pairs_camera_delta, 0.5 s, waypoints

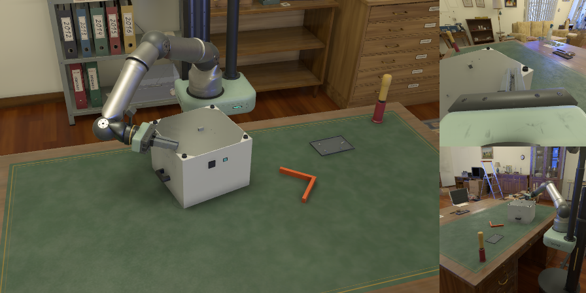R -142 -5 1503, 97 23 -5, -16 51 -85, 6. Base. Camera 1065, 2 -82 -57

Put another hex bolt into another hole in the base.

position x=+2 y=+2 z=-1 rotation rx=-0.6 ry=-1.4 rz=+2.0 grip=-6 | base forward=+0 left=-1 turn_left=+0.0
